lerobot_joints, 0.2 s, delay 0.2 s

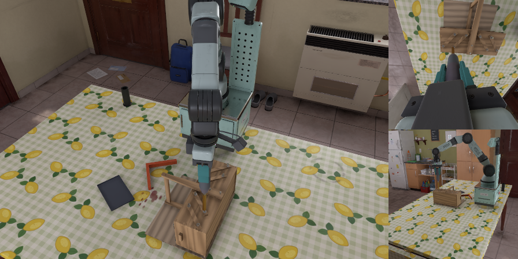R joints -18 30 5 87 -2 64 98, 487 158 1105, 0 0 -100, -96 -26 0, 31. Camera 1009 379 1735, -69 -33 -64, -42 91 -2
{"j1.pos": -18.0, "j2.pos": 29.9, "j3.pos": 4.5, "j4.pos": 86.6, "j5.pos": -2.5, "j6.pos": 63.6, "j7.pos": 97.7, "grip.pos": 33}

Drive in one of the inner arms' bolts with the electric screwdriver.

{"j1.pos": -18.1, "j2.pos": 29.3, "j3.pos": 4.5, "j4.pos": 87.9, "j5.pos": -2.4, "j6.pos": 62.9, "j7.pos": 97.8, "grip.pos": 19}
